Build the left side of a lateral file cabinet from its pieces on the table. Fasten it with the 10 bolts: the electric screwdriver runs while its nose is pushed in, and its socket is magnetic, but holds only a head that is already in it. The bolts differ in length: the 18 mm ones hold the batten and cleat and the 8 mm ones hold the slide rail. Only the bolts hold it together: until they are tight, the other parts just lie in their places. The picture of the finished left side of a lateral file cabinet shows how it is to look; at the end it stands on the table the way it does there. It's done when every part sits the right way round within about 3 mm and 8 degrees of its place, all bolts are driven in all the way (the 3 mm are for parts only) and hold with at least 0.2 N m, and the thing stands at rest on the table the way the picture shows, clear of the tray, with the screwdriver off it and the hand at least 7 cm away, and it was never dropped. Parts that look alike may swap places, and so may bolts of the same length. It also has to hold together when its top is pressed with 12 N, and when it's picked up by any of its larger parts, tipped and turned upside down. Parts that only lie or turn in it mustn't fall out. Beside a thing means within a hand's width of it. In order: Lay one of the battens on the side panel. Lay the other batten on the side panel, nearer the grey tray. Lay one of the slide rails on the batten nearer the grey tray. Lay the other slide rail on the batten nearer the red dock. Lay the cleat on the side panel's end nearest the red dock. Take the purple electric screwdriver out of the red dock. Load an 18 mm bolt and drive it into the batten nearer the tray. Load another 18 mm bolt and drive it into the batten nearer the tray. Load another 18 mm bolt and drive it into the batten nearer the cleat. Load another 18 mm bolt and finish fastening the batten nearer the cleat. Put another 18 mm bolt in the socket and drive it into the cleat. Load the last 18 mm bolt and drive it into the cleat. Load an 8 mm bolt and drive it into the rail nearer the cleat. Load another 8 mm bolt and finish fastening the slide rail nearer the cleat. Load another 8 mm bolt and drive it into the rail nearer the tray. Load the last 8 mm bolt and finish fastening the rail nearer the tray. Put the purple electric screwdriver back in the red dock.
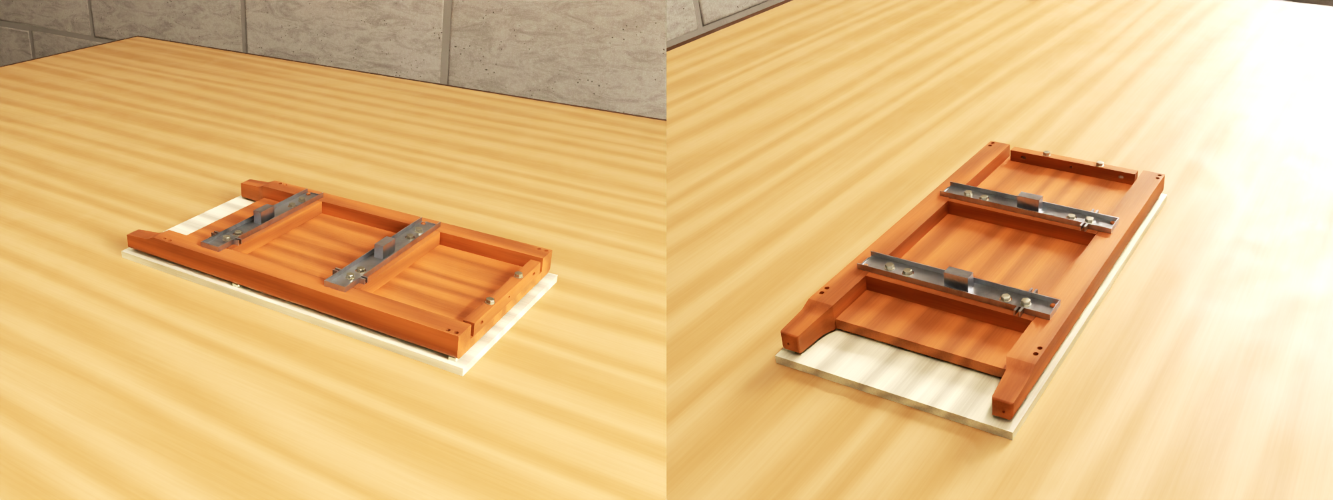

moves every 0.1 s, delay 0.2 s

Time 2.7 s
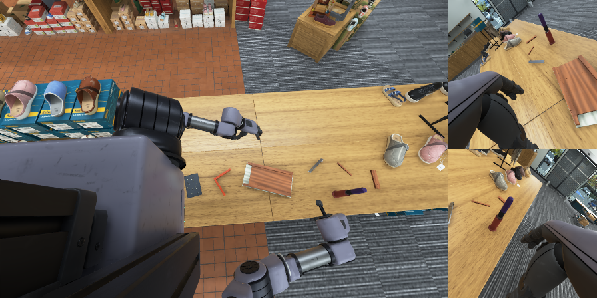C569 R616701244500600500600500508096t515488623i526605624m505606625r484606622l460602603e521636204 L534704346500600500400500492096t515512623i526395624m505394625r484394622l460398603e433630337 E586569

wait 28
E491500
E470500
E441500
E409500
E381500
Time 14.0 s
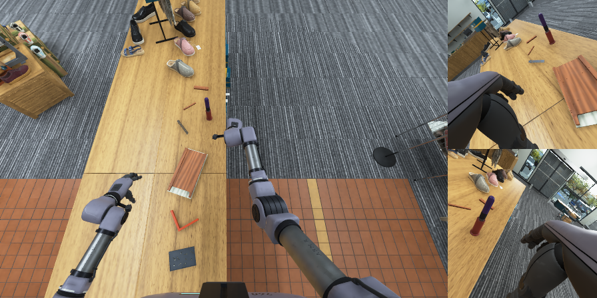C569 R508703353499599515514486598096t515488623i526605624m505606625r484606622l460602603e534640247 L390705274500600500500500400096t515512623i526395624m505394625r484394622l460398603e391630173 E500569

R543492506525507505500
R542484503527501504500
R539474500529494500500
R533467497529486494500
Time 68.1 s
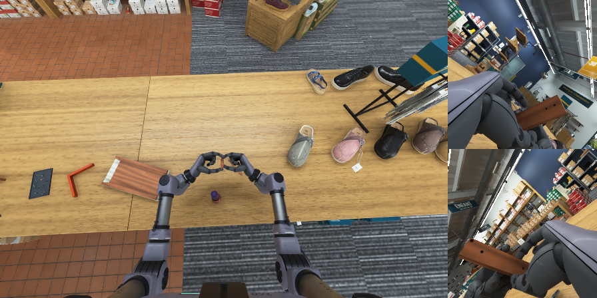C569 R499676304400500501500479598013t515528624i522565625m505545563r488543555l472540551e552650207 L494670301600499499500523403024t515481624i523426626m505457574r489460566l473462560e441650203 E500569

Lt500496500i500505500
Lt500496500i500505500
Lt500496500i500505500
Ri499487496 Lt500500499i500503500
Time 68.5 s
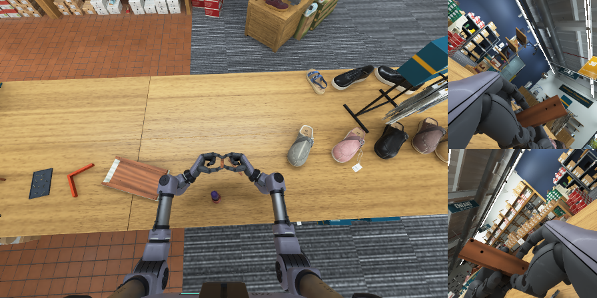C569 R499676304400500501500479598013t515528624i522565625m505545563r488543555l472540551e552650207 L494670301600499499500523403015t515475625i522432626m505457574r489460566l473462560e441650203 E500569

Rt503513497 Lt501496499i500504499
Lt501491498i500508498m500500497r500500498l500500498
Lt501487497i499511496r500500497
Lm500500497l500500497
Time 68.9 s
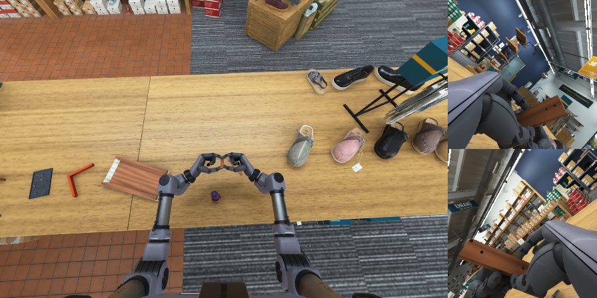C569 R499676304400500501500479598013t515527624i522565625m505545563r488543555l472540551e552650207 L494670301600499499500523403014t515474624i522435626m505457574r489460566l473462560e441650203 E500569

Lt501488497i499511496m500500497r500500497
Li499511497m500500497r500500497l500500498
Lm500500497l500500498
Lm500500497r500500497l500500498
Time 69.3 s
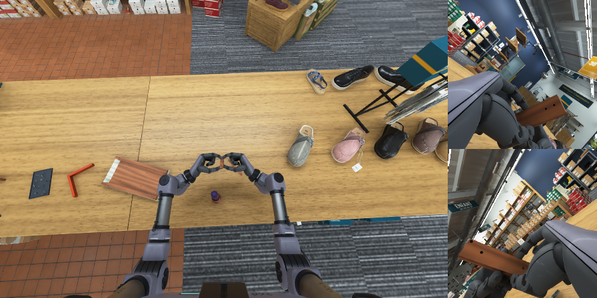C569 R499676304400500501500479598013t515528624i522565625m505545563r488543555l472540551e552650207 L494670301600499499500523403012t515473624i522435625m505457570r489460562l473462556e441650203 E500569

Lm500500497l500500498
Lm500500497r500499497l500499498
Lm500500497l500499498
Lm500499498r500499498l500499498
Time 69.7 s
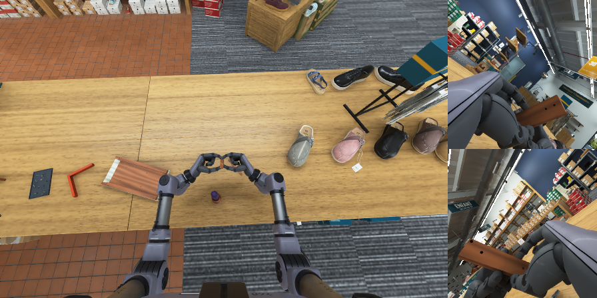C569 R499676304400500501500479598013t515528624i522565625m505545563r488543555l472540551e552650207 L494670301600499499500523403012t514473624i522435625m505457566r489460559l473462554e441650203 E500569

Lr500499499l500499498
Lm500499499r500499499
Lr500498499l500499499
hold
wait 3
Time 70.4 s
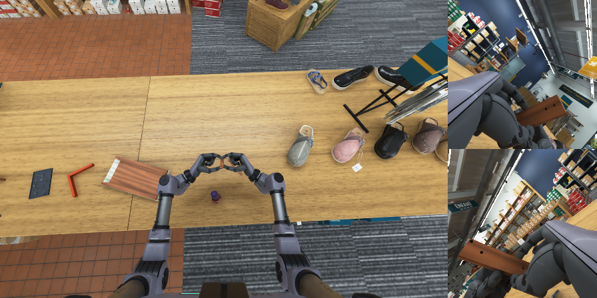C569 R499676304400500501500479598013t515528624i522565625m505545563r488543555l472540551e552650207 L494670301600499499500523403013t515473624i522435625m505455563r488457555l472460551e441650203 E500569

hold
Rt504513497
hold
Lt502488498
hold
Lt502488497
Rt503513497
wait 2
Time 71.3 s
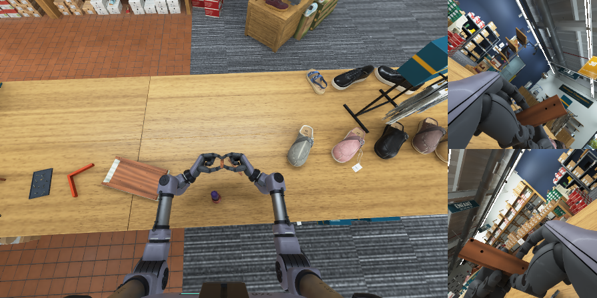C569 R499676304400500501500479598013t515528624i522565625m505545563r488543555l472540551e552650207 L494670301600499499500523403013t515473625i522435626m505455563r488457555l472460551e441650203 E500569

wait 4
Rt503512497i499488496
Rt501506499i499494499
Rt500499500i500500501
Ri500501500
hold
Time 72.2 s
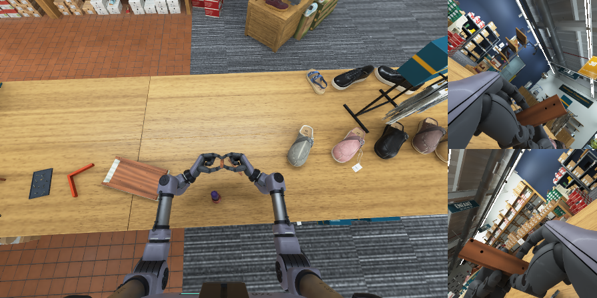C569 R499676304400500501500479598013t515527624i522565625m505545563r488543555l472540551e552650207 L494670301600499499500523403012t515473624i522435626m505455563r488457555l472460551e441650203 E500569

Rt500499500i500500499
Rt500498500i500501500
Rt500494500i500505500m500500501r500499501l500500501 Li499512496
Rt500493500i501509500m500499505r500498505l500499504
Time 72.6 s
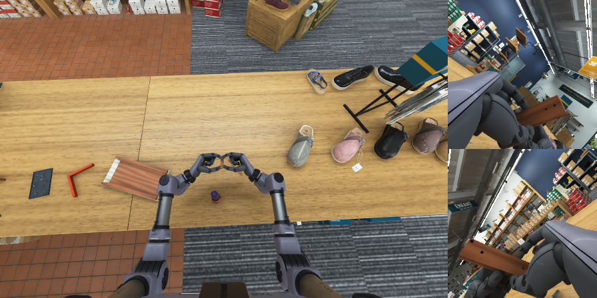C569 R499676304400500501500479598015t515526624i522567626m505545563r488543555l472540551e552650207 L494670301600499499500523403012t515473624i522435626m505455563r488457555l472460551e441650203 E500569

Ri500506500m500498507r500499505l501498505
Rm500498508r500499505l501498506
Rm500500506r500499505
Rm500501504r500499505l500500503
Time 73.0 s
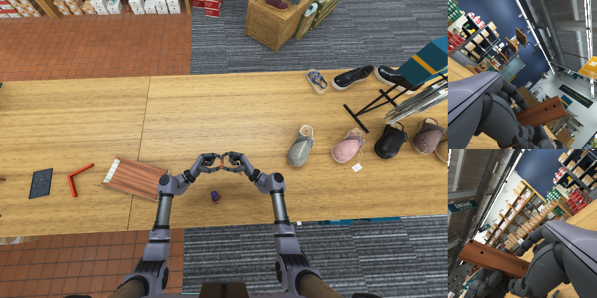C569 R499676304400500501500479598025t515519624i523575626m505543567r488542559l473539555e552650207 L494670301600499499500523403012t514473624i522435625m505455563r488457555l472460551e441650203 E500569

Rr500499504
Rl500500501
Rm500500501
hold
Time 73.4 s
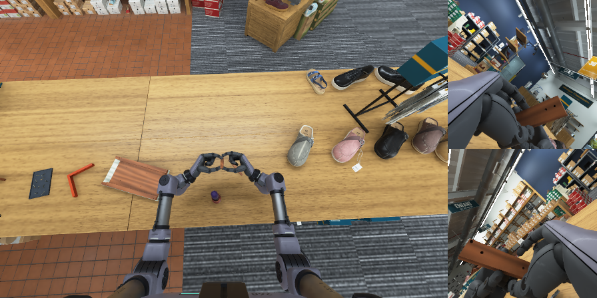C569 R499676304400500501500479598026t515518624i523575626m505544574r489540566l473538559e552650207 L494670301600499499500523403012t514473624i522435625m505455563r488457555l472460551e441650203 E500569

R508499500
R520499500
R533499500500501496500 L494500499
R544498500500501490500 L482502498500499501500
R548497499500502483500 L471504496500494505500
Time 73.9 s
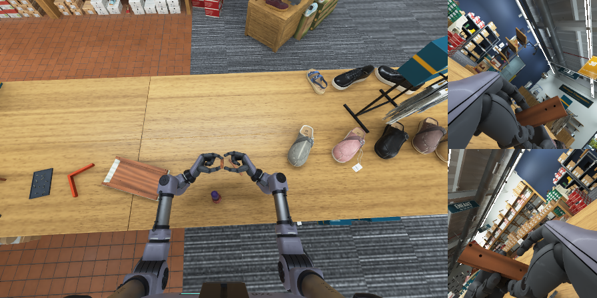C569 R503676304400500501500479598026t515518624i523575626m505544574r489540566l473538559e555650206 L494670301600499499500523403012t514473624i522435625m505455563r488457555l472460551e441650203 E500569

R549497499499503479500 L465505495499488511500
R550497498499503476500 L463506493498484515500t503488498
R549496499499504475500 L464506494498482515500
R550495501499504474500 L464506495497482516500t503488497
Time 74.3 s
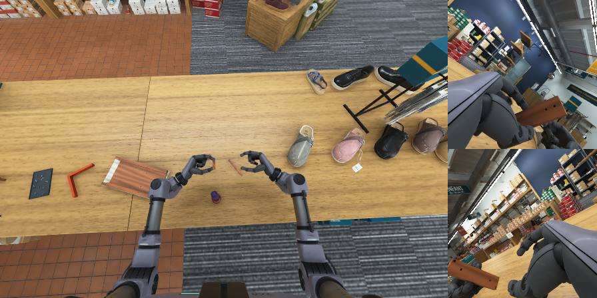C569 R523676304403523503498480598026t515518624i523575626m505544574r489540566l473538559e571648201 L483672300599507508506523403012t514473624i522435625m505455563r488457555l472460551e433649197 E500569

R549496501498504474500 L465507494495482516500i499511497
R548496502498504474500 L466507495494481515500
R546498503498504474500 L467507495494481514500
R545498503497504473500 L467507495493481515500
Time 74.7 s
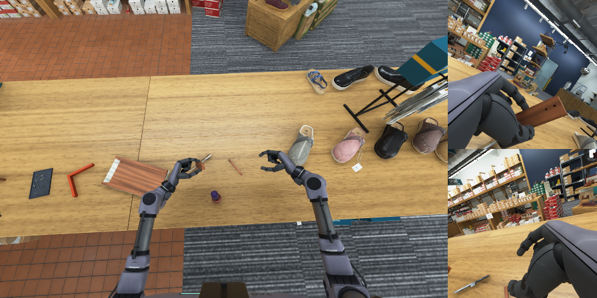C569 R545675304419558507496483598026t515518624i523575626m505544574r489540566l473538559e586643196 L466676299590532531526521406013t515473624i522435625m505455563r488457555l472460551e428645182 E500569

R542499501497504473500 L468507495492481514500
R540499501497503473500 L468507495491481514500
R538499501496503474500 L468507496490481513500i499512496
R534499502495504474500 L468507497488481512500
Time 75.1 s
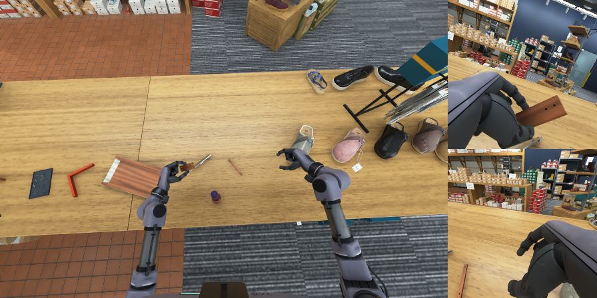C569 R566675305448585508496488599026t515518624i523575626m505544574r489540566l473538559e594639195 L451680297570553548546519413012t515472624i522435626m505455563r488457555l472460551e437643173 E500569

R529500503495504474500 L471508497488481512500
R520501502496503478500 L470508496487481512500
R510501502497502484500 L470508497487482510500
R504501501498502490500 L469508497486481509500
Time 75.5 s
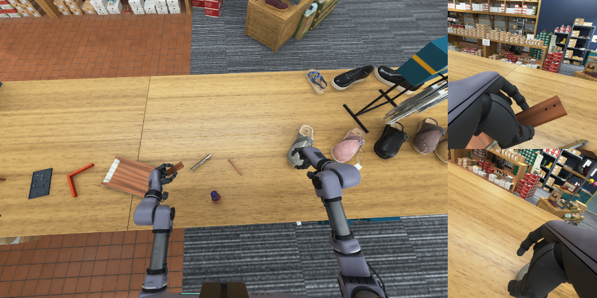C569 R582675305483599504498496600026t515518624i523575626m505544574r489540566l473538559e592640198 L436684295545572553564515425012t515473624i522435625m505455563r488457555l472460551e446643172 E500569

R500501501498501495500 L468508498485481508500
L470509498485482507500
R500501500 L469509498485482506500
L469510498484482505500
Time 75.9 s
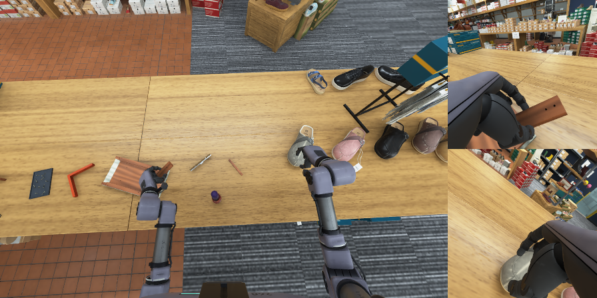C569 R586675306499600501500499600026t515518624i523575626m505544574r489540566l473538559e585644202 L422688294521587545581511442012t515473624i522435625m505455563r488457555l472460551e446645177 E500569

L468511498483481504500
L469511499483481503500
L469510499482481502500
L470511500483483501500
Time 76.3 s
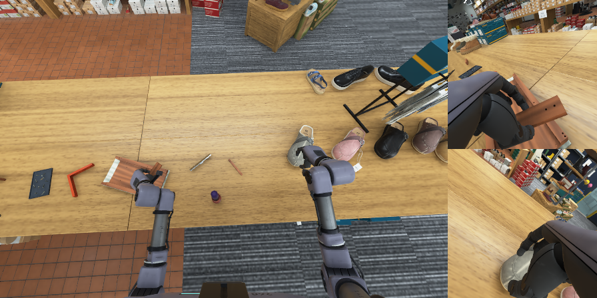C569 R586675305499600500500500600026t515518624i523575626m505544574r489540566l473538559e584644202 L408693292505596527593506463012t515473624i522435625m505455563r488457555l472460551e441648188 E500569

L470513500484483500500
L474512499488487500500i499511497
L481511499493494500500
L490509499
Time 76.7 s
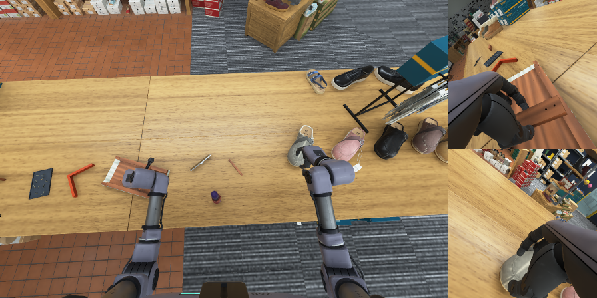C569 R586675306500600500500500600026t515518624i523575626m505544574r489540566l473538559e584644202 L395698291500600504599500487012t515473624i522435625m505455563r488457555l472460551e433649204 E500569

L496505499
L499502499
hold
L500500500
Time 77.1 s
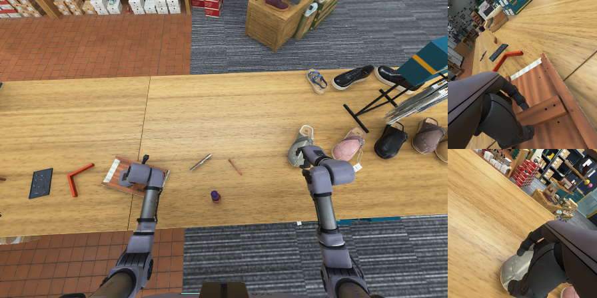C569 R586676305499600500500500600026t515518624i523575626m505544574r489540566l473538559e584644202 L389702290500600498600500492012t515473624i522435625m505455563r488457555l472460551e429649208 E500569

hold
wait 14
Li499512496
hold
hold
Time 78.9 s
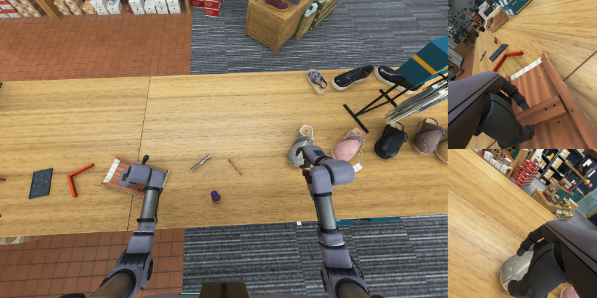C569 R586675306499600500500500600026t515518624i523575626m505544574r489540566l473538559e584644202 L389702290500600498600500492012t515473624i522435625m505455563r488457555l472460551e429649208 E500569

hold
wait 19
L501502500499499500500
L502503499499499501500
L503503499499500501500
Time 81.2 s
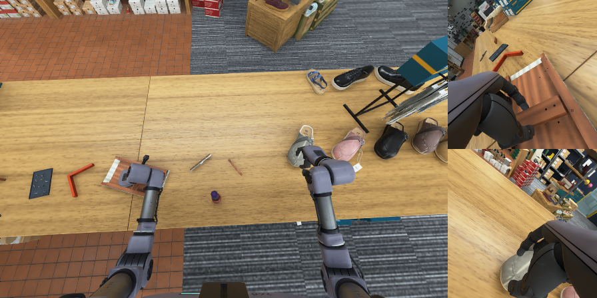C569 R586676305499600500500500600026t515518624i523575626m505544574r489540566l473538559e584644202 L389702290500600498600500493012t515473624i522435625m505455563r488457555l472460551e429649208 E500569

L503504499498500501500
L502504500498500501500
L503504501498500501500
L503504500
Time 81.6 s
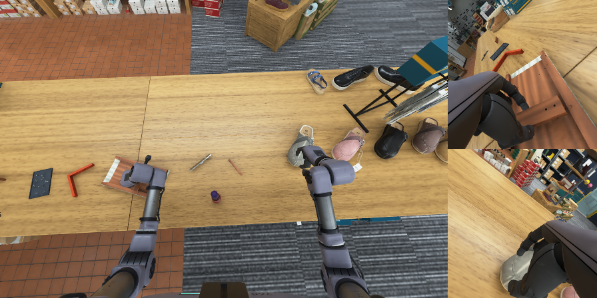C569 R586676305500600500500500600026t515518624i523575626m505544574r489540566l473538559e584644202 L390704290499600496600501493012t515473624i522435625m505455563r488457555l472460551e430649209 E500569

L503503500499500501500
L501504500
L500505500
L499505500
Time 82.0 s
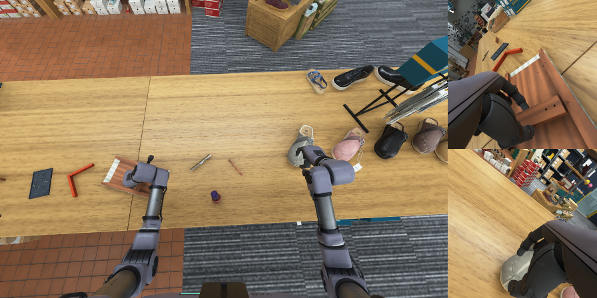C569 R586676305500600500500500600026t515518624i523575626m505544574r489540566l473538559e584644202 L391705290497600494600502493012t515473624i522435625m505455563r488457555l472460551e432649210 E500569

L500504500
L500503501
hold
L500501501
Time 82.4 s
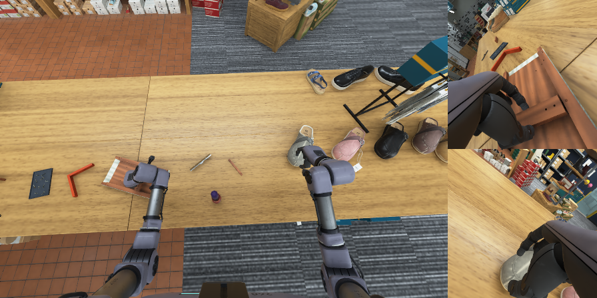C569 R586675306499600500500500600026t515518624i523575626m505544574r489540566l473538559e584644202 L391707290497600494600502493012t515473624i522435625m505455563r488457555l472460551e433649211 E500569

L501500501
hold
L501501500501500499500
L500502499502500499500
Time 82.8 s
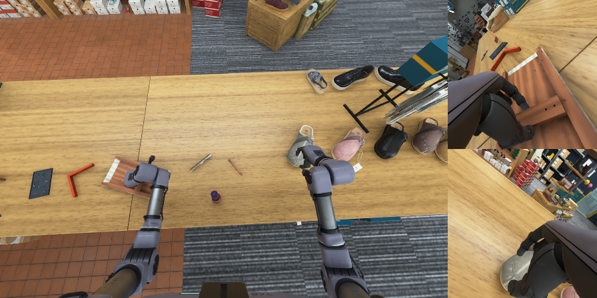C569 R586675306500600500500500600026t515518624i523575626m505544574r489540566l473538559e584644202 L392708290497600494600502493012t515473624i522435625m505455563r488457555l472460551e433649211 E500569

L500502499503500499500
R500500500 L500502499503500499500
L500502499503500499500
L499502499t502489497
